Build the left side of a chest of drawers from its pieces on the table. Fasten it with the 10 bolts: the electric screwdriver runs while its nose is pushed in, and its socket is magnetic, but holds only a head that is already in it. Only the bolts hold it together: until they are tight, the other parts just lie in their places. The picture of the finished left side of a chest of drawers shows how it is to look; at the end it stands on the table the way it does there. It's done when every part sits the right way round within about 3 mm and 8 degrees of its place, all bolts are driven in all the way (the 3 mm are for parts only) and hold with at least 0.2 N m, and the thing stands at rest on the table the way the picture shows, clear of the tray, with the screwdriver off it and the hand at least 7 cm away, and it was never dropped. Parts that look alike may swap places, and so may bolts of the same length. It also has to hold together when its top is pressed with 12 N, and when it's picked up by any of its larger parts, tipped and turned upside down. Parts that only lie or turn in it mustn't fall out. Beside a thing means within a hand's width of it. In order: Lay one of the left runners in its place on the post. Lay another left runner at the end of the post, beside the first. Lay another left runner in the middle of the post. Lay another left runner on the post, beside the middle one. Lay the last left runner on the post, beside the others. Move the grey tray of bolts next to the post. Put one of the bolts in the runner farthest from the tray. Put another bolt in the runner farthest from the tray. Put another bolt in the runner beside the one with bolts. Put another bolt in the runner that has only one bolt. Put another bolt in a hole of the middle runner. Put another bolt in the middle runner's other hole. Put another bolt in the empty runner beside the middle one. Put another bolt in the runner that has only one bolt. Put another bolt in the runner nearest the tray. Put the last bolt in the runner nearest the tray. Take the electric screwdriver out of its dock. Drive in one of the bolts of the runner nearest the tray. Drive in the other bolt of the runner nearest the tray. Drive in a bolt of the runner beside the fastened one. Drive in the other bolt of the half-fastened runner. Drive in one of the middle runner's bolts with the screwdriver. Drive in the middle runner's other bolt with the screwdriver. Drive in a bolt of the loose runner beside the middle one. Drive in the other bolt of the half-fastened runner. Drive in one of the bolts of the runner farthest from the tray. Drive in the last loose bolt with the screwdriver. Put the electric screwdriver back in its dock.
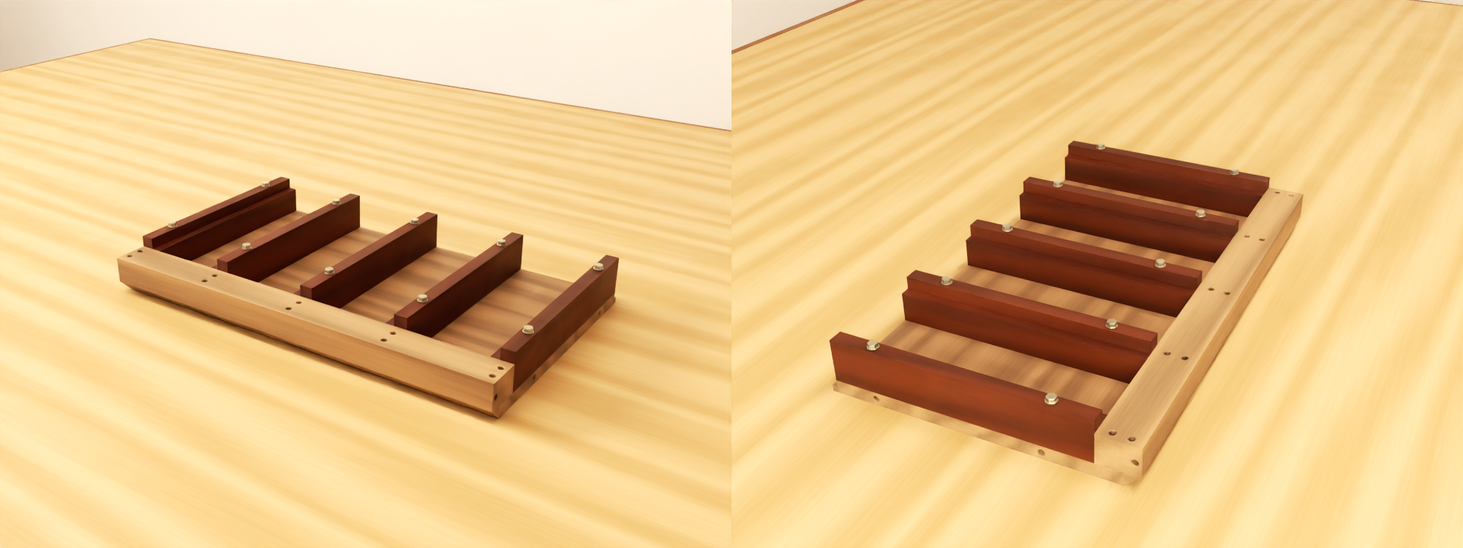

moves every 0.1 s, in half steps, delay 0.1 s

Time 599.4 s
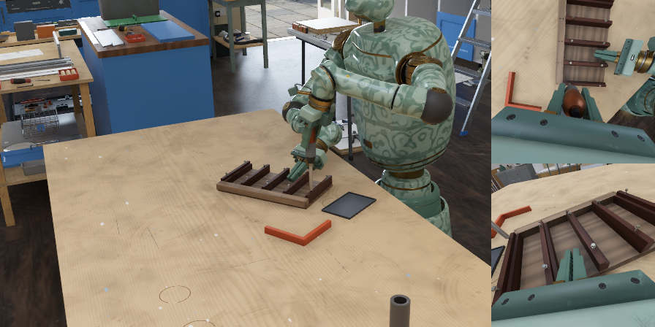C523 R521711716436546438430500572003e532687817 L532669681476595521565499576030e612632644

hold
hold
hold
hold
L501510501
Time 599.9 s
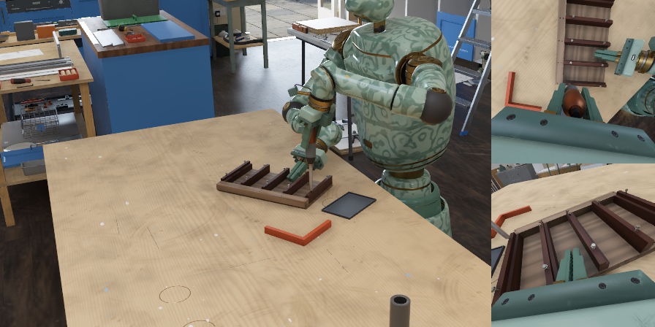C523 R521711716436546438430500572003e532687817 L532669681477595521565499576030e612632644

hold
hold
L499510501
hold
hold
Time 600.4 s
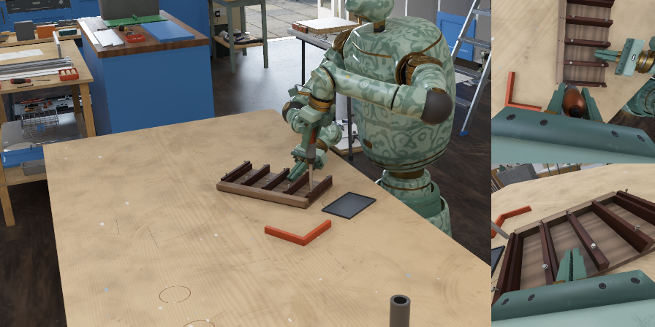C523 R521711716436546438430500572003e532687817 L532670681477595521565499576030e612632644

hold
hold
hold
hold
L501510501
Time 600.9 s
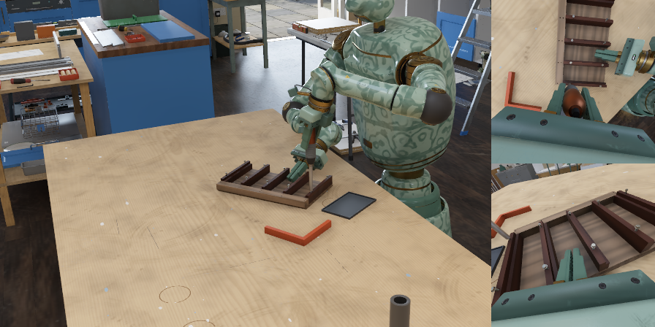C523 R521711716436546438430500572003e532687817 L532670681477595521565499576030e612632644

hold
hold
L499510501
hold
hold
